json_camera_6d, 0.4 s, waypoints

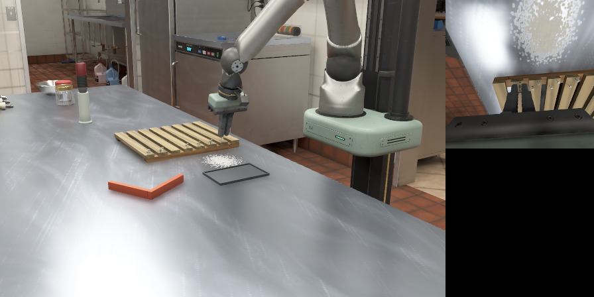R 3 -51 1488, -13 85 51, -86 15 -48, 6. Base. Camera 455, 0 -95 -30
{"arm": {"position": [0.003, -0.051, 1.488], "rotation": [0.488, 0.503, -0.714, -0.863, 0.153, -0.482], "gripper": 0.006}, "base": [0.000, 0.000, 0.000]}

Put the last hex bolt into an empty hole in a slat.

{"arm": {"position": [0.003, -0.048, 1.490], "rotation": [0.487, 0.510, -0.709, -0.863, 0.154, -0.482], "gripper": 0.006}, "base": [0.000, 0.000, 0.000]}
